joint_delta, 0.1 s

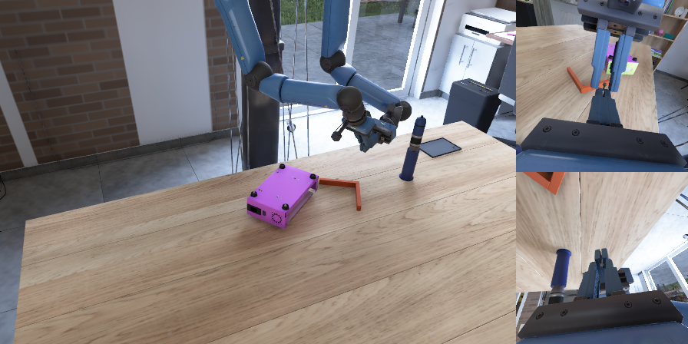R joints -34 17 80 33 -88 -75, 415 160 885, -19 52 -83, -94 -35 -1, 16. L joints 31 -6 80 71 -94 72, 410 167 855, 35 -89 -30, -93 -37 0, 2. Torso joints 745. Base. Camera 1356 -606 1547, -77 31 -56, 37 93 0

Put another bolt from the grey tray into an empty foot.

R498500507493494506500 L500500500500500500498 B500500500
